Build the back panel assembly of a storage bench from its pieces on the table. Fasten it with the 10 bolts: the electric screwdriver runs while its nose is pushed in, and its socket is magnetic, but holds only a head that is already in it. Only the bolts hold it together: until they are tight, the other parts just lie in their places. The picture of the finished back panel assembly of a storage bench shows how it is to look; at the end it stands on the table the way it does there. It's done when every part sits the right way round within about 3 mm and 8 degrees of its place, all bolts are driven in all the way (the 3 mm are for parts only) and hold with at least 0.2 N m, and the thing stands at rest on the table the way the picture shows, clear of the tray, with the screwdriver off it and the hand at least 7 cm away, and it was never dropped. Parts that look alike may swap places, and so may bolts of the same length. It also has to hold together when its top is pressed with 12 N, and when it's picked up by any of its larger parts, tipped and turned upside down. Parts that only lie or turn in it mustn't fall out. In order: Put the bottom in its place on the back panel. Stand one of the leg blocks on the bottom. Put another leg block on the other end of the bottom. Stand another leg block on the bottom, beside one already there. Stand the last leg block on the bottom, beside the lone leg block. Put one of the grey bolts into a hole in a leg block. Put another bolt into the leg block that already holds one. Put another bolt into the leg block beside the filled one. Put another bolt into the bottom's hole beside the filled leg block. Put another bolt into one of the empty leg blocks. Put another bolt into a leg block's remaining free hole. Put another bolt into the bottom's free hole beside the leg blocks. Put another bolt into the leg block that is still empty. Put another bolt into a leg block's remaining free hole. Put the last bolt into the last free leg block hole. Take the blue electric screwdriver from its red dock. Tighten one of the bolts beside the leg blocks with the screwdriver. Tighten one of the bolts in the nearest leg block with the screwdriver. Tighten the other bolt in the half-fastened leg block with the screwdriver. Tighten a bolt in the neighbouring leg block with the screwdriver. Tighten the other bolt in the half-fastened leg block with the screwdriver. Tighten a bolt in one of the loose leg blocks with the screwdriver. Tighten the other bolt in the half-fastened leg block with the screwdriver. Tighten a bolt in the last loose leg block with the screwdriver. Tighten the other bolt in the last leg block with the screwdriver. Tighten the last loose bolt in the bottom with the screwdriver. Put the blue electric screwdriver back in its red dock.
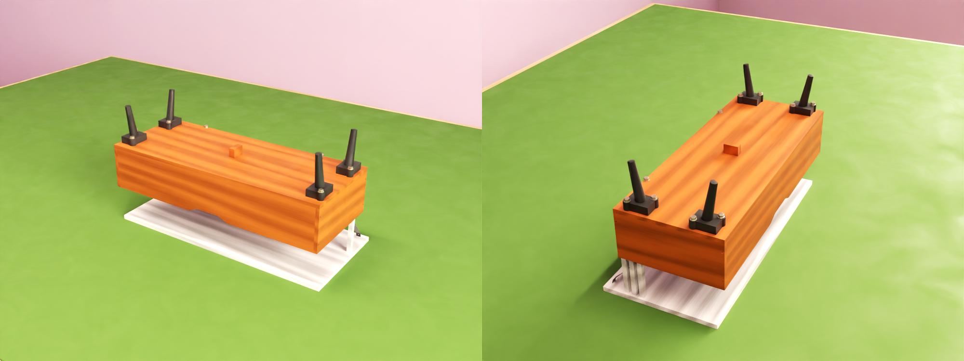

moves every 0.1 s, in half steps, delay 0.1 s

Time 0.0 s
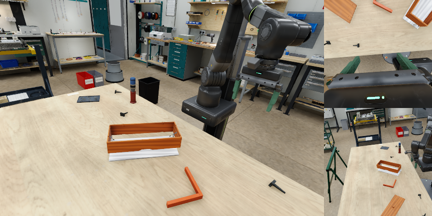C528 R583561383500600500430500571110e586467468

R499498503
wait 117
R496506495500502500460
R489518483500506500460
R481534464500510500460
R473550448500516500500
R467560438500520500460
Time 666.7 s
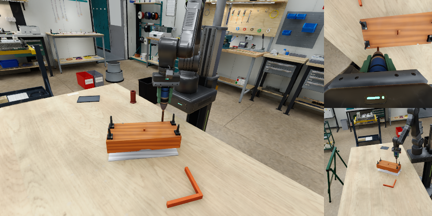C528 R507582417500600499402500481036e534446460

hold
hold
hold
R499506503
hold
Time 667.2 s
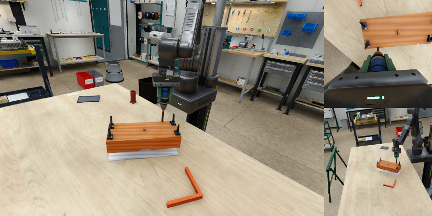C528 R507582417500600499402500481036e534446460

hold
hold
hold
hold
hold
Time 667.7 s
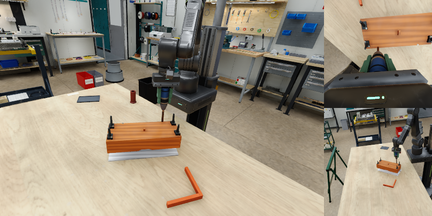C528 R507582417500600499402500480036e534446460

hold
hold
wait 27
R496504506495500498500
R491504512487500494500
R488504519481500488500
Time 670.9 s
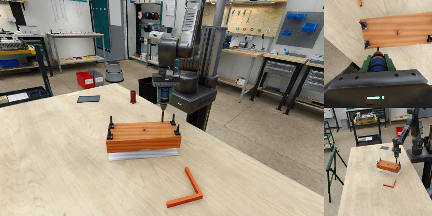C528 R507582417501600498402500481036e534446461

R485504524476500485500
R483506530471502485500
R483508530471502485500
R484506527476500487500
R487504522482500492500
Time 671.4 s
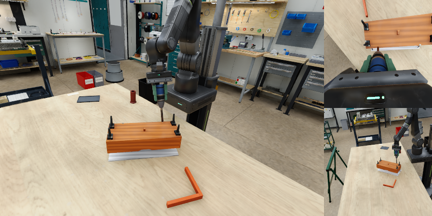C528 R503582424516595472403510479036e527444468

R490490514
R495470508
R501442504503500503500
R501422504504500505500
R489436527506500504500
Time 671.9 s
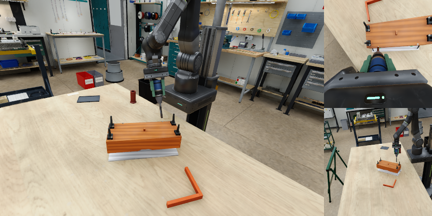C528 R501574427519592466403512479036e533442481

R473466561508502504500
R460490578510502505500
R458502585510500505500
R460508585508500505500
R461510586508500505500
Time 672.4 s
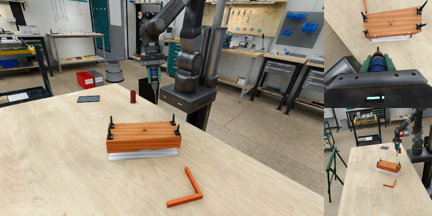C528 R494568442515595473402509480036e537441488

R460510589510500505500
R457510588510500505500
R457510586508500505500
R457510586508500505500
R457510588510500505500
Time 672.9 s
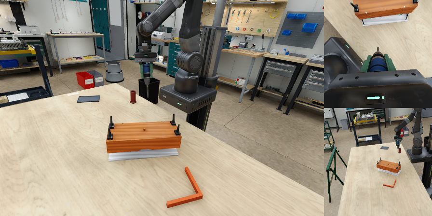C528 R481571468510598480402506481036e532441488

R457510588510500505500
R457508588510500505500
R460508589510500505500
R460510589508498505500
R461512586508498505500
